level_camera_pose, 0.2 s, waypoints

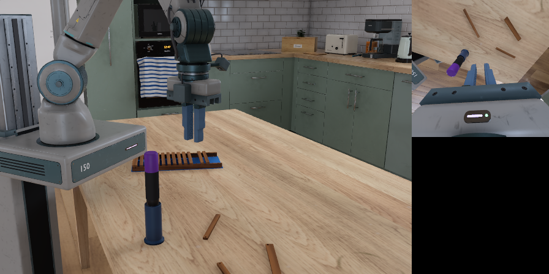R -27 244 897, -1 100 0, 77 1 -64, 17. Base. Camera 513, 0 27 96, 100 0 0
R493561474499600500577501436017 B500500500

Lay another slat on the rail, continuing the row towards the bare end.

R501570475500600500582500443021
